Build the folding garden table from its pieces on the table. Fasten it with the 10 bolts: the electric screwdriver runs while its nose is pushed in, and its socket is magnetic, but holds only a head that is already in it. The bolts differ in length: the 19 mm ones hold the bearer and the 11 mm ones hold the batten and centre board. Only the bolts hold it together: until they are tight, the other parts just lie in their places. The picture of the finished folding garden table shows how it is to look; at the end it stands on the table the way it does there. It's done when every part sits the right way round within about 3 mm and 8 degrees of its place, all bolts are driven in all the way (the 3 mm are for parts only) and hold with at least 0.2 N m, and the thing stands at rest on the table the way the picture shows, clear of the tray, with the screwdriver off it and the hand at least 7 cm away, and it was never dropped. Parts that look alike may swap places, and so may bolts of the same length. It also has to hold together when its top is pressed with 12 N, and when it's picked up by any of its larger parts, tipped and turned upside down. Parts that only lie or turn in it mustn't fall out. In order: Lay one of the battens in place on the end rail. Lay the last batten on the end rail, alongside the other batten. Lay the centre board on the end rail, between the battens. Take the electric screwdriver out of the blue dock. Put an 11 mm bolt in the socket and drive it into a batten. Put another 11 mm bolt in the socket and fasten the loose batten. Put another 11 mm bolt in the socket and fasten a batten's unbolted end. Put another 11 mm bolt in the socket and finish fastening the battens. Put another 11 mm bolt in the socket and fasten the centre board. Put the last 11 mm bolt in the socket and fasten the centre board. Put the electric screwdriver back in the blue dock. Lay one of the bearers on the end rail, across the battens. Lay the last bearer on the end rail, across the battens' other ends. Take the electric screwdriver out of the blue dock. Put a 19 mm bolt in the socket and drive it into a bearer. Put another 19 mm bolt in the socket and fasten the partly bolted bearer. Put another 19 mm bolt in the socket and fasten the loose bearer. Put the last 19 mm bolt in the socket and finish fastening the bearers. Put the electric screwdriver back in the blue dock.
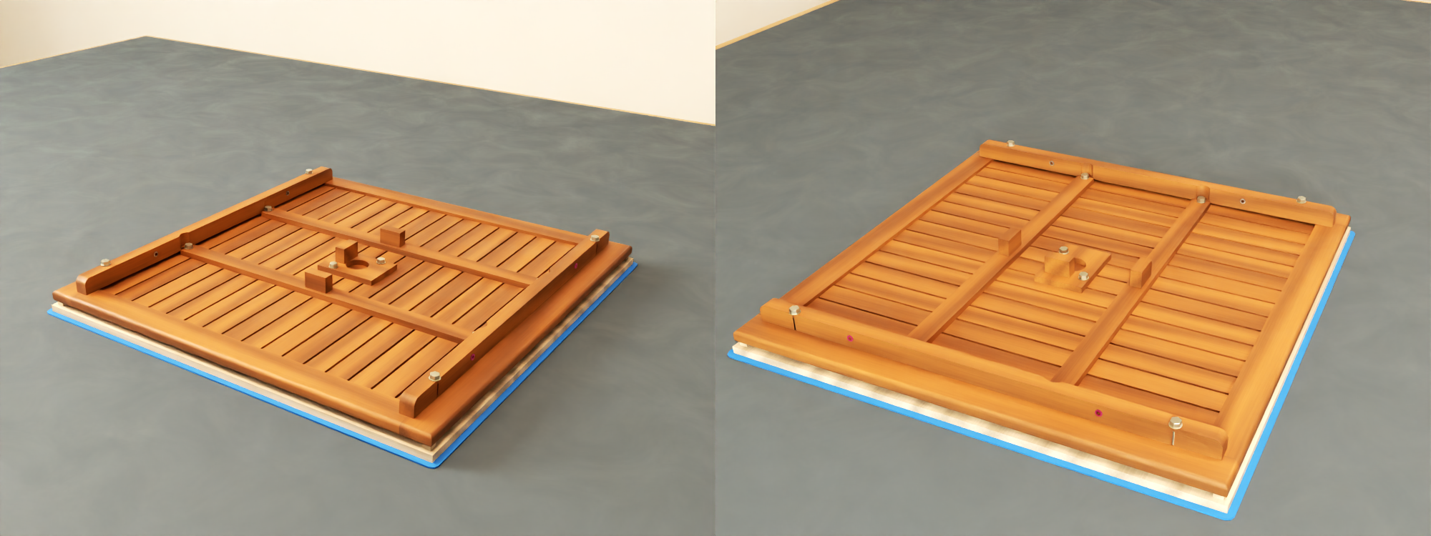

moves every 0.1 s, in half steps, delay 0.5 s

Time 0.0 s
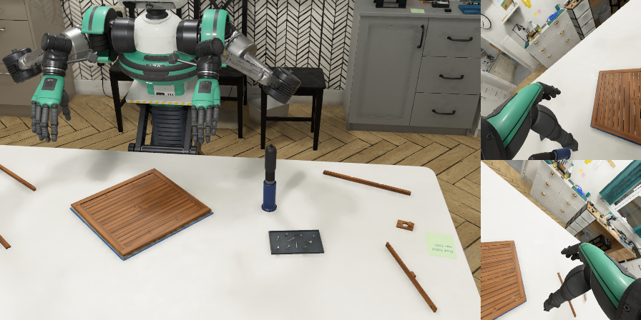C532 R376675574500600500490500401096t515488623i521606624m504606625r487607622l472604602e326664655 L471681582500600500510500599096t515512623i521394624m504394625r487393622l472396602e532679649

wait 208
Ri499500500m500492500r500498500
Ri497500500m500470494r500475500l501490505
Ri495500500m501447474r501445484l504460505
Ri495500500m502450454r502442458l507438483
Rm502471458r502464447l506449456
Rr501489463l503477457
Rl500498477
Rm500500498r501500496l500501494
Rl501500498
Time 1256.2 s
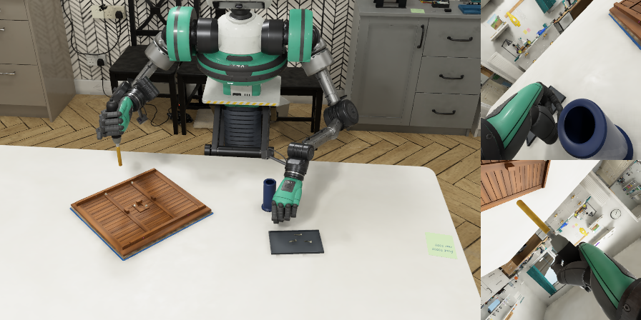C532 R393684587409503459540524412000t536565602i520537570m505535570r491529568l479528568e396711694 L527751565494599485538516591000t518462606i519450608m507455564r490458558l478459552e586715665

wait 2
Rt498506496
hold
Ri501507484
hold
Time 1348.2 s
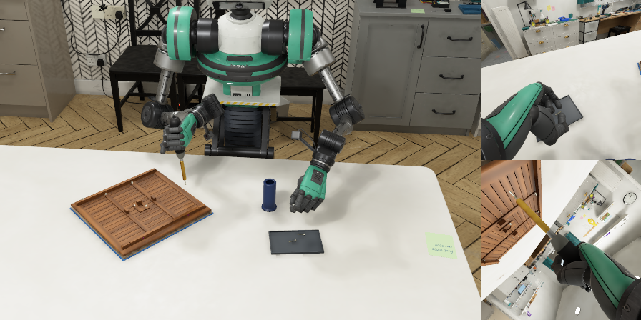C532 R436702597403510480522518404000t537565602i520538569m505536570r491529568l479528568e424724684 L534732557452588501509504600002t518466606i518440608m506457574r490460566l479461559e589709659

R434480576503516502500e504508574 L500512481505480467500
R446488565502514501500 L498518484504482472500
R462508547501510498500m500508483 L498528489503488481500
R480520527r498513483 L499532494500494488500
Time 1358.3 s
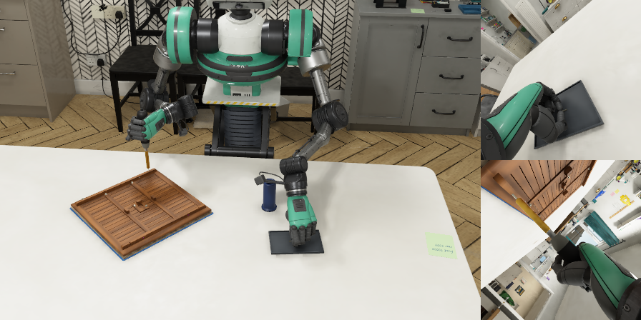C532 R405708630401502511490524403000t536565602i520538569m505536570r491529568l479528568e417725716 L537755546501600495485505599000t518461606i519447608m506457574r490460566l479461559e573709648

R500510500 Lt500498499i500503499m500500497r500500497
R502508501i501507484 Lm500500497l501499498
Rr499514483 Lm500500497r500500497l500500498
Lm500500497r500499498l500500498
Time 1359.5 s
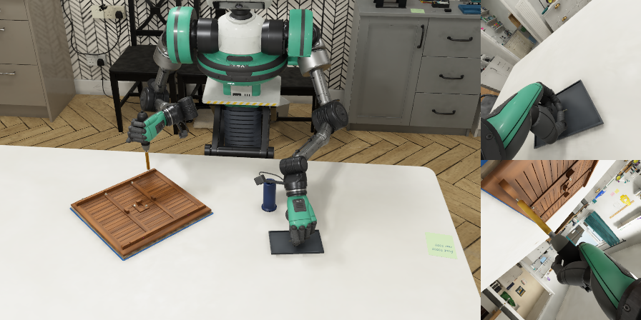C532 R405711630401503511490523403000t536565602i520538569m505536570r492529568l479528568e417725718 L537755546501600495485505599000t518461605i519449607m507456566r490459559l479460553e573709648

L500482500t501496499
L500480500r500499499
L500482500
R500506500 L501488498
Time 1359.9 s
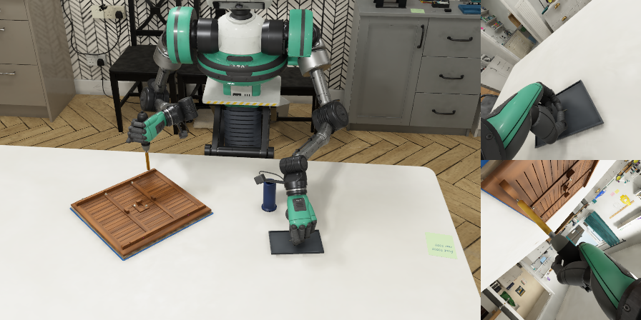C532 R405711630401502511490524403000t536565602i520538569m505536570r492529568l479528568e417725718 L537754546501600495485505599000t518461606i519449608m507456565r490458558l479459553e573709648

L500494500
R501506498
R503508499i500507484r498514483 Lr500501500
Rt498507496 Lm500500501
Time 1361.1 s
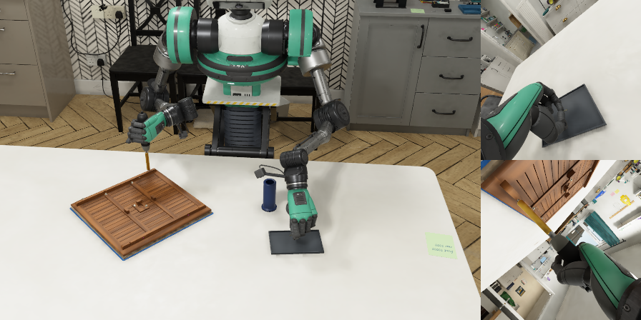C532 R405711630401502511490524403000t537565602i520538569m505536570r491529568l479528568e417725718 L537749546501600495485505599000t518461606i520449608m507456565r490457558l478458552e574708648

hold
hold
Rr497514484
hold
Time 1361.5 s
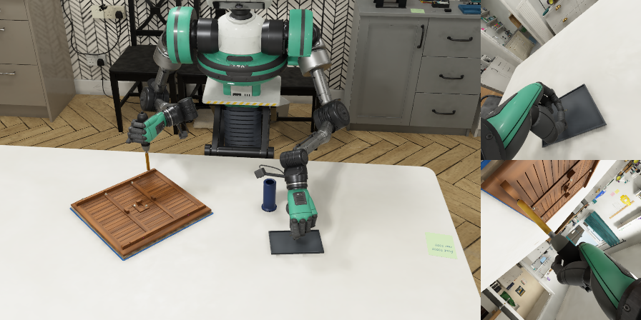C532 R405711630401502511490524403000t537565602i520538569m505536570r491529568l479528568e417725718 L537749546501600495485505599000t518461606i520449608m507456565r490457558l478459553e574708648

hold
R502508501
hold
hold
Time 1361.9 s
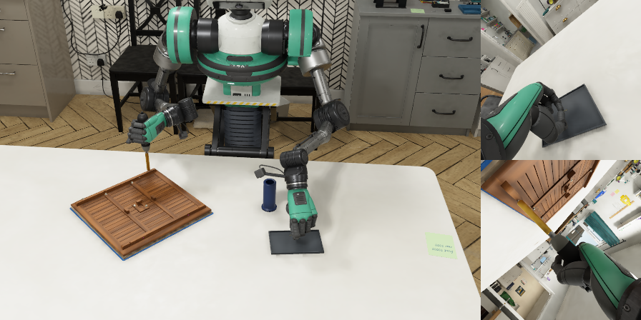C532 R405711630401502511490524403000t537565602i520538569m505536570r491529568l479528568e417725718 L537749546501600495485505599000t518461606i520449608m507456565r490457558l478459553e574708648

Rr498514483
Lt500497499
hold
hold
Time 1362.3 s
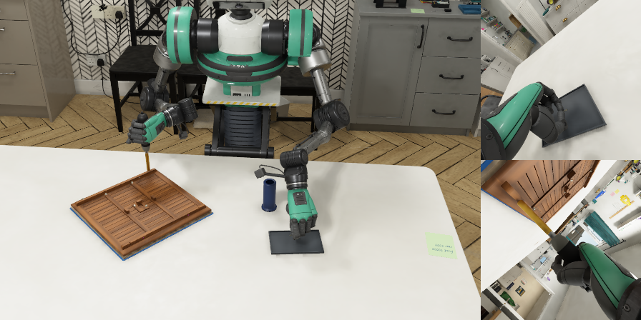C532 R405712630401502511490523403000t537565602i520538569m505536570r491529568l479528568e417725718 L537749546501600495485505599000t518461606i520449608m507456565r490457558l478459553e574708648

R501506498r499514483
hold
hold
R503508499
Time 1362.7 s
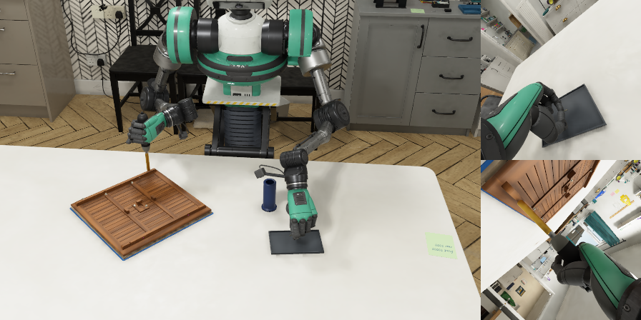C532 R405712630401502511490523403000t537565602i520538569m505536570r491529568l479528568e417725718 L537749546501600495485505599000t518461606i520449608m507456565r490457558l478459553e574708648

hold
Rm500508482
Ri502507484
Rr498513483
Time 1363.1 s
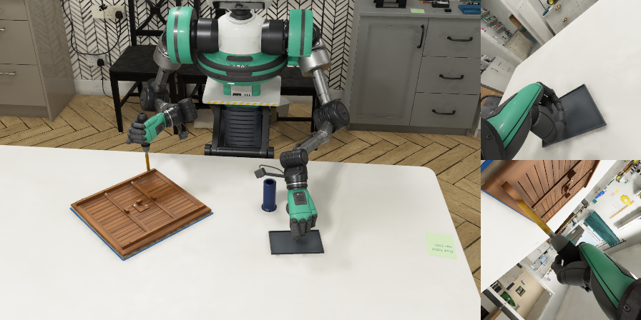C532 R405712630401502511490524403000t537565602i520538569m505536570r492529568l479528568e417725718 L537749546501600495485505599000t518461606i520449608m507456565r490457558l478459553e574708648

Rt497507496
Ri501507484
hold
hold
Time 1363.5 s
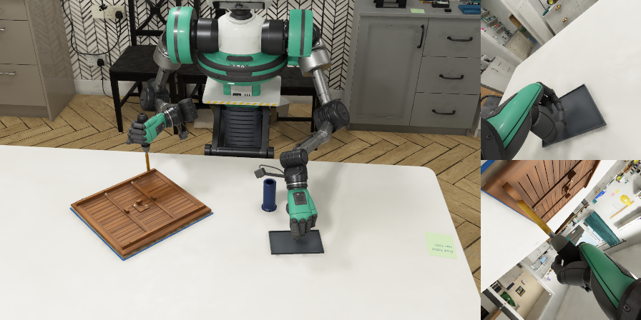C532 R405712630401502511490524403000t537565602i520538569m505536570r492529568l479528568e417725718 L537749546501600495485505599000t518461606i520449608m507456565r490457558l478459553e574708648

hold
hold
hold
hold
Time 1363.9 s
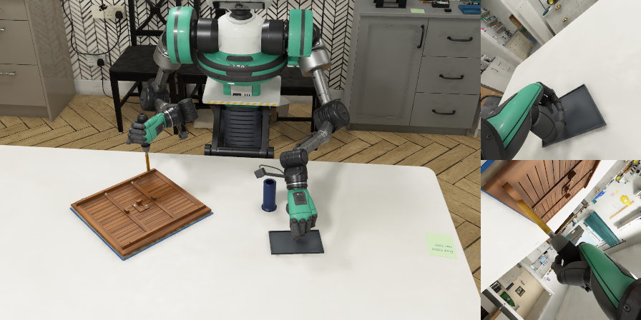C532 R405712630401502510491523403000t536565602i520538569m505536570r491529568l479528568e417725718 L537749546501600495485505599000t518461606i520449608m507456565r490457558l478459553e574708648

hold
hold
Rr498513483
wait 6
Ri500507484
hold
hold
Ri501507484
hold
Li501504497
Lt501497499
R501504498 L499500497500502500500
R501500498t498507495 L498500499500506500500
R501494498 L500500500500512500500i500505497
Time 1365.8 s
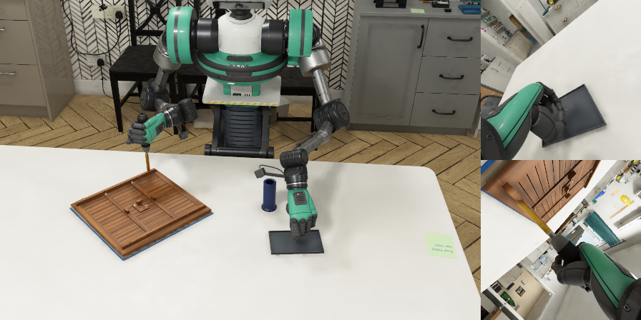C532 R405712630401502511490524403000t536565602i520538569m505536570r491529568l479528568e417725718 L537749546501600495485505599000t518461606i520449608m507456565r490457558l478459553e574708648

R503488499 L501500503499516502500m500500499r500500499l501499499
R502482501 L501500503499518502500
R502472501 L498500503500520500500
R501474503 L500500504500520500500r500500499
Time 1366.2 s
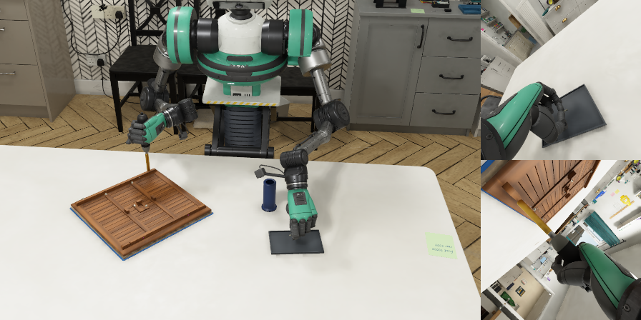C532 R405712630401502511490524403000t536565602i520538569m505536570r491529568l479528568e417725718 L537749546501600495486505599000t518461606i520449608m507456565r490457558l478459553e574708648

R502484501 L500500504500520500500
R502492501t498506497 L501500503500520500500
L501500503500520500500
R500498500i501507484 L501498503501520503500
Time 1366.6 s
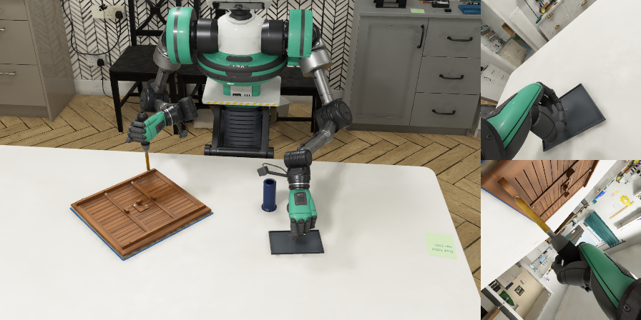C532 R405709630401501511490524403000t536566601i520538569m505536570r491529568l479528568e417725717 L537749546500600495497505600000t518461607i520449608m507456564r490457557l479458552e576708649

L500498504501518503500
L501498503500518500500
L501500503500520500500
L501500503500520500500
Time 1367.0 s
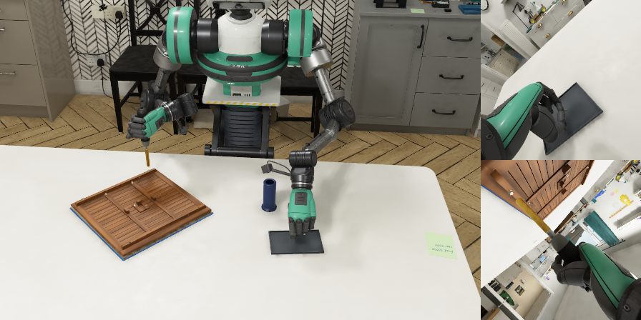C532 R405707630401502511490524403000t537565602i520538569m505536570r491529568l479528568e418725716 L537750547500600495511505599000t518461607i520449608m507456564r490457557l479458552e579707649

L498498503500520500500
L498498503500520500500e512488496
L498500503499520502500
L501502503499520502500
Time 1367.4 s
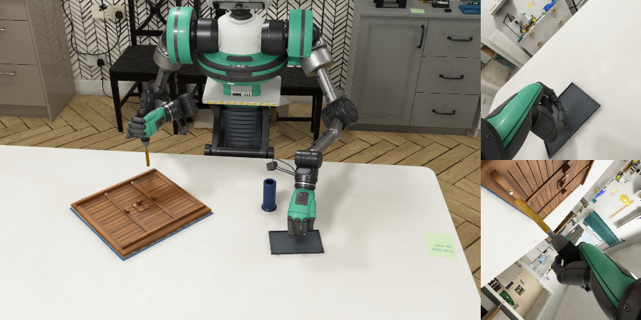C532 R405707630401502511490524403000t537565602i520538569m505536570r491529568l479528568e418725716 L536749548499600495524505597000t518461607i520449608m507456564r490457557l479458552e581706649

L500502504502520501500
L501500503500520500500
L501500503500518500500
L501500503500518500500
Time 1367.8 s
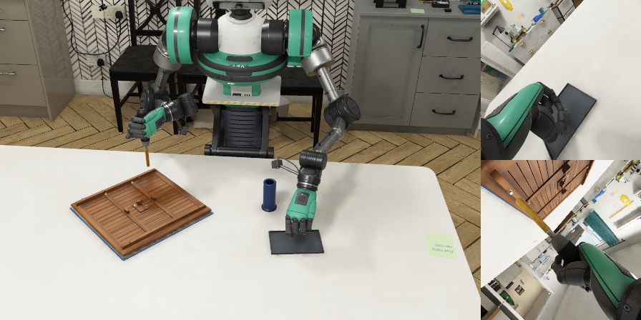C532 R405707630401502511490524403000t537565602i520538569m505536570r491529568l479528568e418725716 L536749548498600495538505592000t518461607i520449608m507456564r490457557l479458552e583704649

L499498502500520500500
L500498504500520500500
Rt497507496 L500498504500520500500
L500498504500520500500
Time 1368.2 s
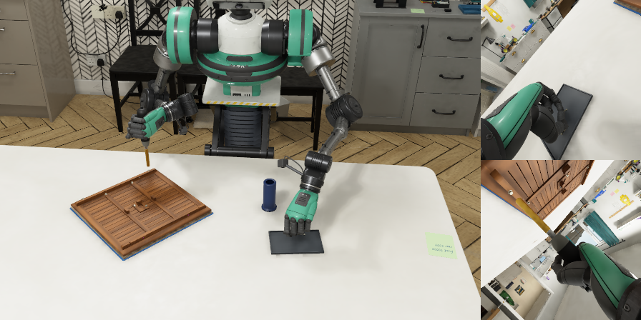C532 R405707630401502511490524403000t537565602i520538569m505536570r491529568l479528568e418725716 L536750549497600496549505587000t518461607i520449608m507456564r490457557l479458552e584703648

L499500502502520501500
L499500502502520501500
L499500502500518500500
L500498504500518500500
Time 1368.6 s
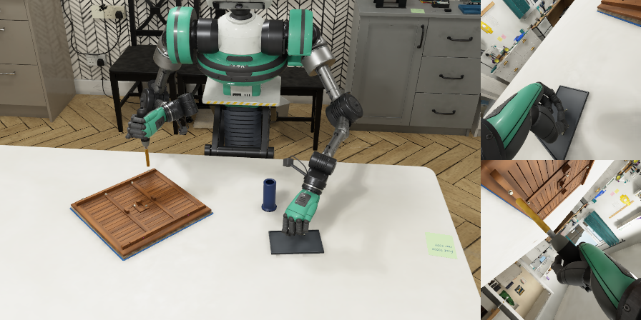C532 R405707630401502511490524403000t537565602i520538569m505536570r491529568l479528568e417725716 L536750549497600496562505579000t518461607i520449608m507456564r490457557l479458552e584702647

L500498504499520502500
L501500503500520500500
L501500503500520500500
L500500504500520500500
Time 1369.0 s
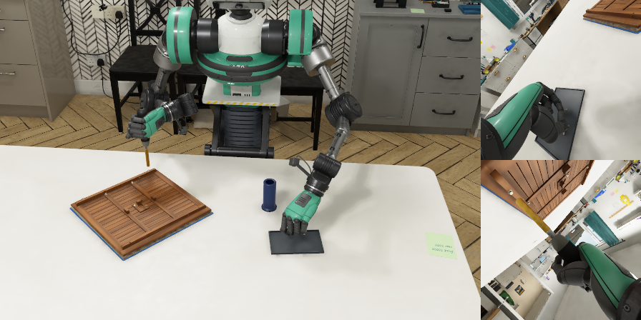C532 R405707630401502511490524403000t536565602i520538569m505536570r491529568l479528568e418725716 L536750550496600497571505570000t518461607i520449608m507456564r490457557l479458552e583701645

Rr498513482 L500500504500520500500
L498500503500520500500
L501500503500518500500
L501498503500520500500
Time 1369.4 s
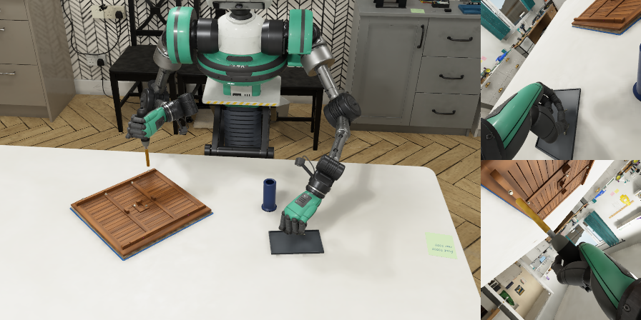C532 R405707630401502511490524403000t536565602i520538569m505536570r491529568l479528568e418725716 L536750550496600497580505560000t518461607i520449608m507456564r490457557l479458552e582700644

L501500503500520500500
L498500503500520500500
L499500502500518500500
L498498503500520500500
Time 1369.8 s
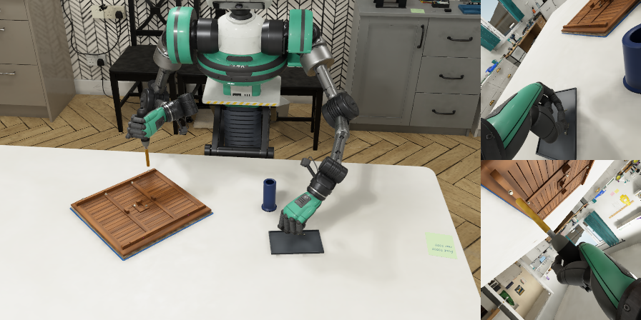C532 R405707630401502511490524403000t536565602i520538569m505536570r491529568l479528568e418725716 L535750551495600498587505549000t518461607i520449608m507456564r490457557l479458552e579698642

L501498503500520500500
L501498503501520498500
L499500502500518500500
Rr498513483 L498504503500516500500
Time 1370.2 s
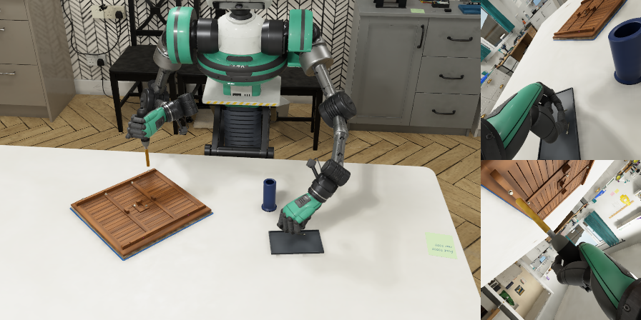C532 R405707630401502511490524403000t536565602i520538569m505536570r491529568l479528568e418725716 L535750551495600498594505535000t518461607i520449608m507456564r490457557l479458552e577696639

L498510503500512500500
L499514502
L500518500
L502516501
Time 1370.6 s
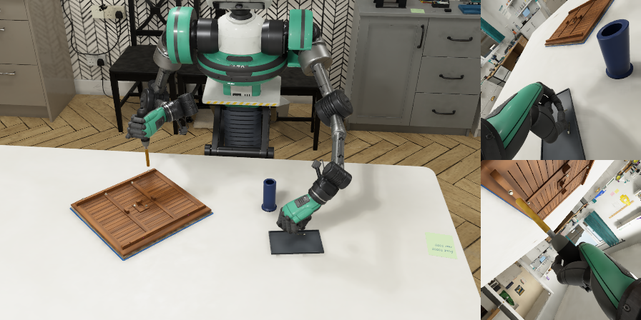C532 R405707630401502511490524403000t536565602i520538569m505536570r491529568l479528568e418725716 L535750552495600499598505521000t518461607i520449608m507456564r490457557l479458552e573693636

L502512501500502500500
L502506501
L500502500500500500500
L500502500
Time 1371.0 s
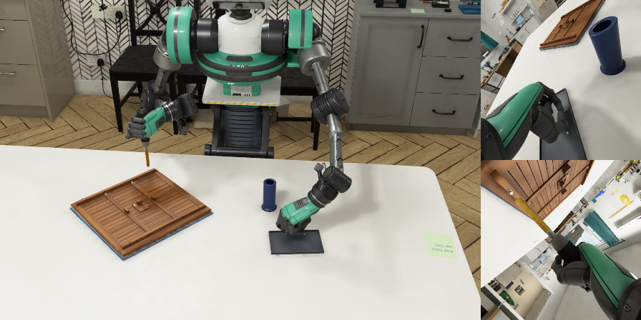C532 R405707630401502511490524403000t536565602i520538569m505536570r491529568l479528568e418725716 L535752552495600499599505515000t518461607i520449608m507456564r490457557l479458552e569690634

hold
hold
hold
hold
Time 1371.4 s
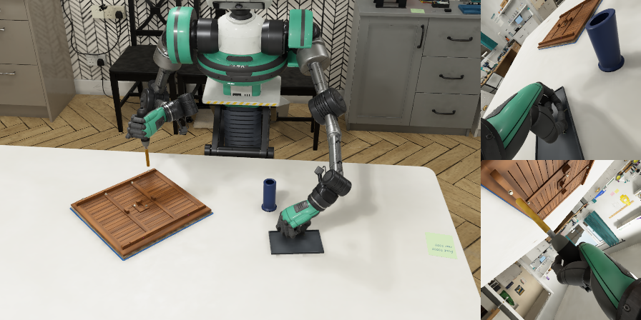C532 R405707630401502511490524403000t536565602i520538569m505536570r491529568l479528568e418725716 L535755552495600500599505514000t518461607i520449608m507456564r490457557l479458552e567690633

hold
hold
hold
hold
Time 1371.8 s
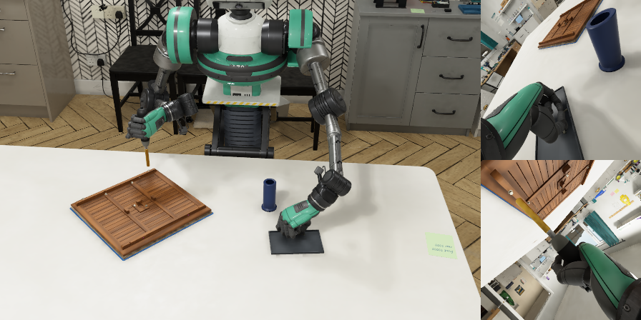C532 R405707630401502511490524403000t536565602i520538569m505536570r491529568l479528568e418725716 L535755552495600500599505514000t518461606i520449608m507456564r490457557l479458552e567690633

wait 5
Rm500508483
Rt498507495
hold
hold
hold
hold
Rt498506497
hold
Lt500497498
hold
hold
hold
Li501504497
Rt497507496 Lt500498500i500502499
Lt500501500i499500500
Li500499500
Lt500502500i500498500
Lt500503500i500497500
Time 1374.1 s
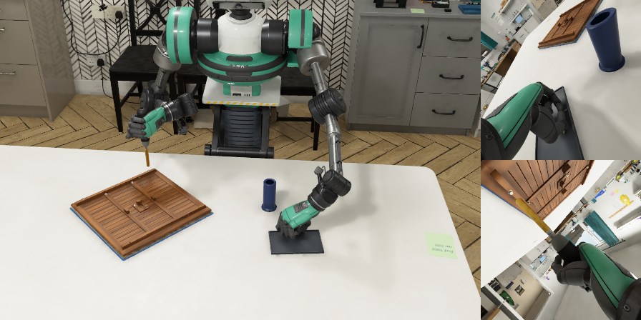C532 R405707630401502511490524403000t537565602i520538569m505536570r491529568l479528568e418725716 L535755552495600500599505514000t518461606i520449608m507456564r490457557l479458552e567690633

Lt500504501i500496500
Lt500506500i499493500m500501504r500502503l500502502
Lt500506501m500500506r500503504l501502503
Lt499506501m500500506r500501506l500502505
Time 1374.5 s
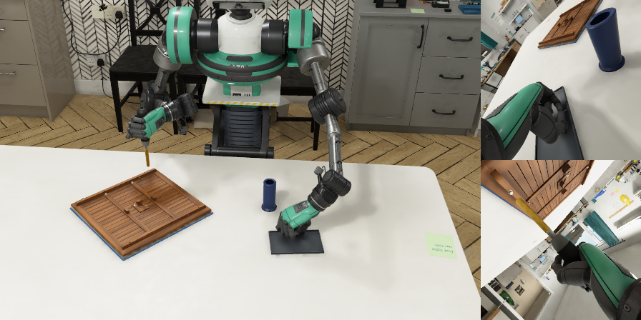C532 R405707630401502511490524403000t537565602i520538569m505536570r491529568l479528568e418725716 L535755552495600500599505514000t518462606i519449608m507456564r490457557l479458552e567690633

Lm500500506r500500504l500501504
Lr500499503l500500503
Lr500500502
L502498501r500500502l500500502
